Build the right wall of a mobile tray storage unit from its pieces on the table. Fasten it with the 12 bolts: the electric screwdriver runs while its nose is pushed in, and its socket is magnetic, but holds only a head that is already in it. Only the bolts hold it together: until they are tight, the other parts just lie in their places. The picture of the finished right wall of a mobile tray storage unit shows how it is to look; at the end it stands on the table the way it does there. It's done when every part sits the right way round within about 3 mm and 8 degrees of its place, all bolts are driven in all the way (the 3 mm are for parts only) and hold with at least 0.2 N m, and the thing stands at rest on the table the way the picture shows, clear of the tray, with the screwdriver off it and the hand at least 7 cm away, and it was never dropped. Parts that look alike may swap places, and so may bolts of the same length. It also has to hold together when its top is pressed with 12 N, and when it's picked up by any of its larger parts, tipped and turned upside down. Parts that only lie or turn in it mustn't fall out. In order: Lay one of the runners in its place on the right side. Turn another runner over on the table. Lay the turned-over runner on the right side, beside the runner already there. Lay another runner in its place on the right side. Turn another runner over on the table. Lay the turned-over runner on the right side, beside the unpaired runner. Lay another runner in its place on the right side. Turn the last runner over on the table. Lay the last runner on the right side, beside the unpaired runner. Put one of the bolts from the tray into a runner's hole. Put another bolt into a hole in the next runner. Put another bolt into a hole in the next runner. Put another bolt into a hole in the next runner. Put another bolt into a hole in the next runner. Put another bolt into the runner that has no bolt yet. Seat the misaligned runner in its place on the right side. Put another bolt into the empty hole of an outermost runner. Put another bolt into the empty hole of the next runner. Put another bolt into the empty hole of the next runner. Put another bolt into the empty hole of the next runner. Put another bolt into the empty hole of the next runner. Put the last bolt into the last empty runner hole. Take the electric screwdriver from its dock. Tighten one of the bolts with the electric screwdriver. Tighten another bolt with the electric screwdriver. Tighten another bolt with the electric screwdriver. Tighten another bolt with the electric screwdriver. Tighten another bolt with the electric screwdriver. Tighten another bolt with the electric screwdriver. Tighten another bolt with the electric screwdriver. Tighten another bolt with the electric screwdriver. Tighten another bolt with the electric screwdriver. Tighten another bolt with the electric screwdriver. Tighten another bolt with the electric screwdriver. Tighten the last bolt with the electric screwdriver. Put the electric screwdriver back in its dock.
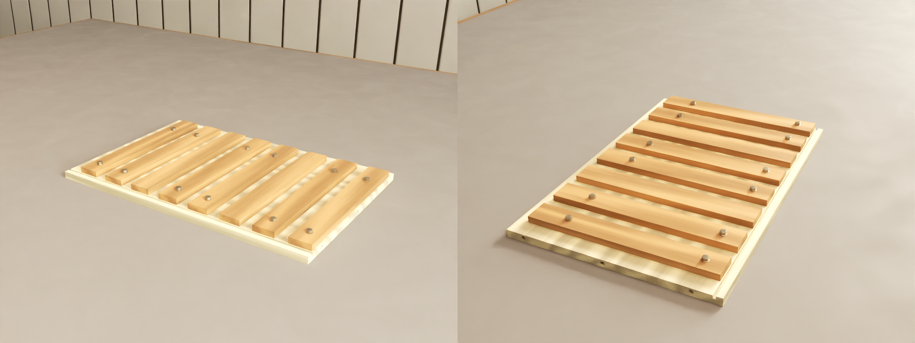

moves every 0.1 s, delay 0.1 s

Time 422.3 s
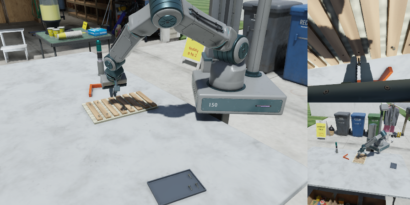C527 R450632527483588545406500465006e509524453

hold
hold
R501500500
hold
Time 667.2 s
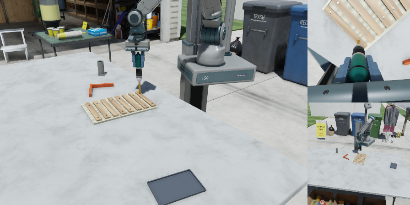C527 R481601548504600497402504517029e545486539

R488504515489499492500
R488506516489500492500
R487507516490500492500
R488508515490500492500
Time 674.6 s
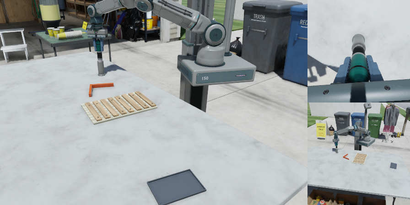C527 R417603629499600502401499517041e490526582

hold
hold
R500498500
R500491500
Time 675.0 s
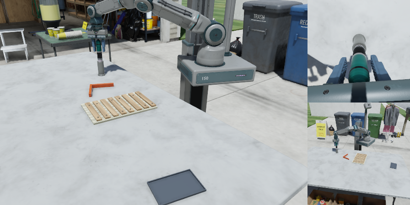C527 R417603629500600502401500517046e490526582

R500480499500500500505
R499468500
R498460501500500500503
R499458502
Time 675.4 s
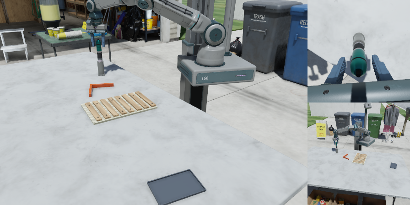C527 R417591629500600502401500517055e492522584

R500458501
R500466500
R499474500
R499486500
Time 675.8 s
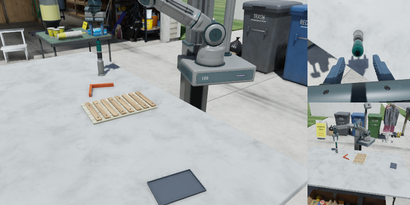C527 R416577629500600502401500517055e493519586

R500495500500500500504
hold
hold
hold
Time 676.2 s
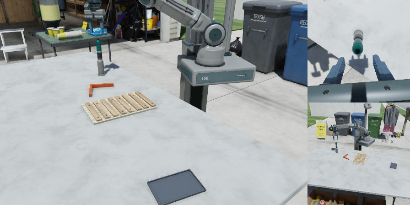C527 R416575629500600502401500517055e494519587

R500500500500500500504
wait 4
R500500500500500500503
hold
R500500500499500500494
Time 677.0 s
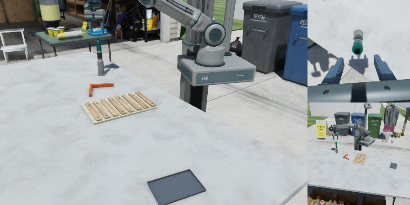C527 R416576629500600502401500517062e494519587

hold
hold
hold
hold
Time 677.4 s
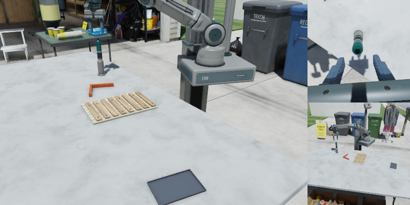C527 R416576629500600501401500517056e494519587

hold
hold
hold
hold
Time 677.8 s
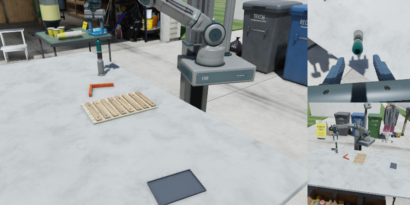C527 R416576629500600501401500517056e494519587

hold
hold
hold
hold
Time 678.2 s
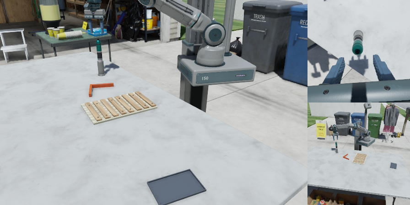C527 R416576629500600501401500517056e494519587

done
